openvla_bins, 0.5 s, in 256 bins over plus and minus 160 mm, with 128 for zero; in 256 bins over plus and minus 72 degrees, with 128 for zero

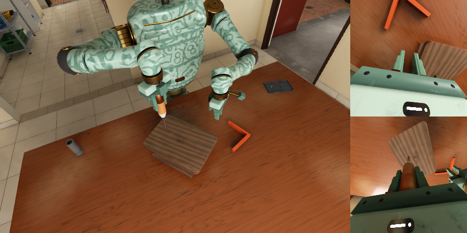R -58 -47 725, 11 65 75, 68 -60 42, 34. L 198 -9 876, 11 65 75, -52 68 -52, 22. Base. Camera 840, -11 -65 -75

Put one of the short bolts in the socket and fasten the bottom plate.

128 128 128 128 128 128 57 128 128 128 128 128 128 52 128 138 128
